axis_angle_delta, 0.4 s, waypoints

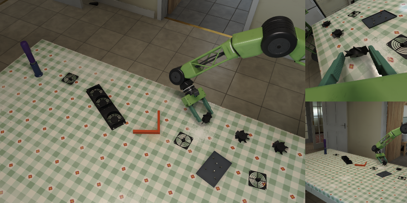R 923 98 48, -62 61 -49, 70 71 0, 68. Base. Camera 1063 864 1084, 10 -62 -78, -99 -16 0

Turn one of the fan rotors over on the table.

position: 1.2 -1.4 -1.7; rotation: 0.68 0.73 -0.01 3.5; gripper: 6.4
base: 0.0 0.0 0.0
